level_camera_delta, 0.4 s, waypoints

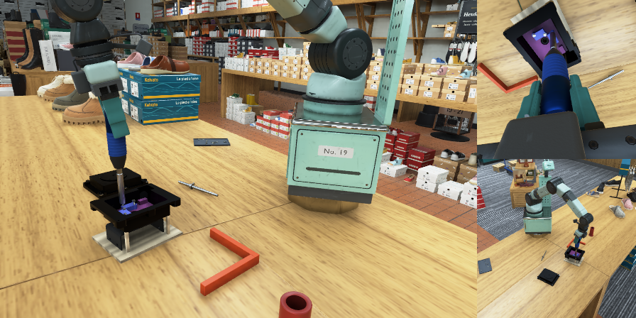R -223 155 617, 19 98 11, -49 0 87, 34. Camera 389, 1 32 95, 100 -4 0

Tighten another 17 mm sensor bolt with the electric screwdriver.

R500501500500500500490
